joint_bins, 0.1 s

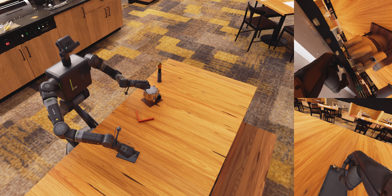R joints 68 30 -71 58 75 -39 27, 677 -155 66, 0 40 -91, 100 7 3, 0, tips 17 37 106, 19 53 108, 7 45 63, -10 43 56, -22 42 51. L joints 11 39 -18 126 -32 -86 -17, 447 424 183, 17 95 -24, -98 18 2, 8, tips 18 -31 106, 18 -64 108, 6 -44 71, -10 -40 65, -22 -39 58. Torso joints 276. Base. Camera 1263 -829 1383, -41 62 -67, 84 54 -2

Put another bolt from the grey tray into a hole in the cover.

128 133 130 143 127 121 146 0 128 128 128 128 128 128 128 128 128 128 128 128 128 128 128 132 122 127 130 132 130 130 22 128 128 128 128 128 128 128 128 128 128 128 129 128 128 129 128 128 128 128
